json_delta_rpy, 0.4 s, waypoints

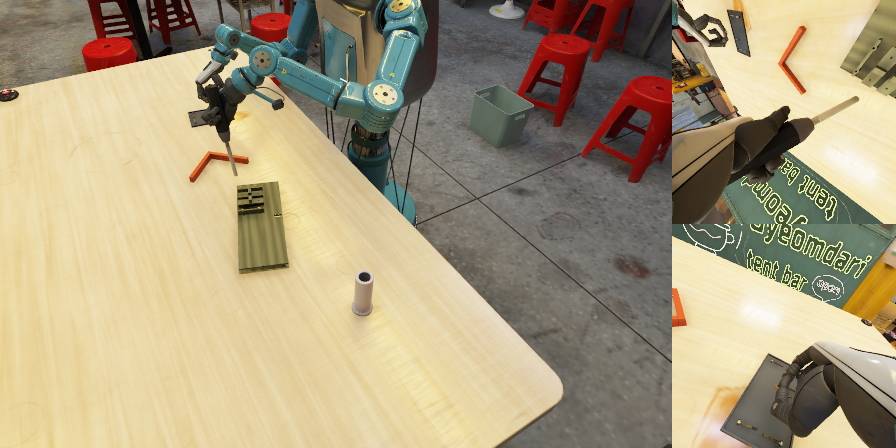R 515 -213 49, 0 31 -95, 97 -23 -8, 0, tips 18 39 106, 20 51 108, 7 45 63. L 659 236 242, 85 36 -39, -16 88 45, 0, tips 66 -96 78, 21 -32 74, 5 -29 65. Base. Camera 839 1182 833, -36 -61 -71, -87 50 1

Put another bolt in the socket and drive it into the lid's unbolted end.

{"right": {"position": {"x": 11.7, "y": 42.2, "z": 1.7}, "rotation": {"roll": 22.6, "pitch": -1.2, "yaw": 9.2}, "thumb": {"thumb_x": 0.6, "thumb_y": 3.9, "thumb_z": -1.3}, "index": {"index_x": -0.4, "index_y": -4.0, "index_z": -3.1}, "middle": {"middle_x": 0.0, "middle_y": 0.0, "middle_z": 0.5}}, "left": {"position": {"x": -34.7, "y": -63.6, "z": 15.3}, "rotation": {"roll": -20.7, "pitch": 2.1, "yaw": 16.9}, "thumb": {"thumb_x": -1.7, "thumb_y": 0.3, "thumb_z": 1.9}, "index": {"index_x": 0.2, "index_y": -0.6, "index_z": -8.4}, "middle": {"middle_x": 0.8, "middle_y": -5.5, "middle_z": -7.6}}, "base": {"forward": 0.1, "left": 0.0, "turn_left": 0.0}}
